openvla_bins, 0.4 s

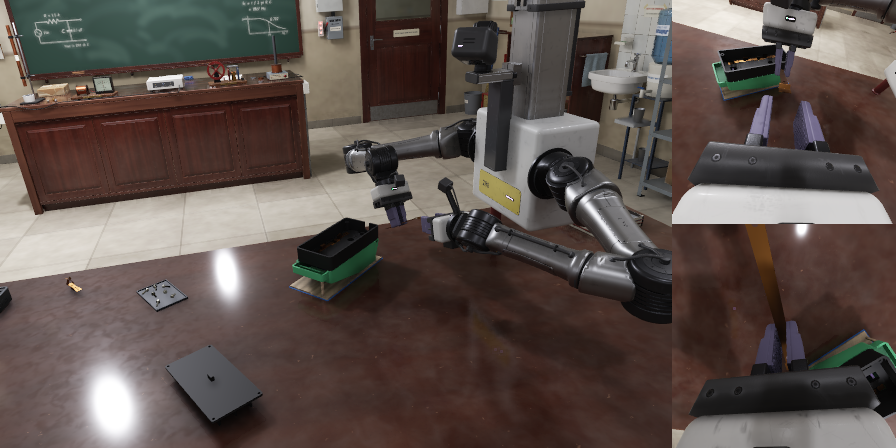R 169 -6 1376, 26 96 -9, -91 21 -37, 10. L 232 -3 1220, -38 -11 92, 91 -18 36, 29. Base. Camera 779, -6 -91 -41

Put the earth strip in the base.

111 127 147 144 155 138 0 131 129 121 128 128 128 79 128 128 128
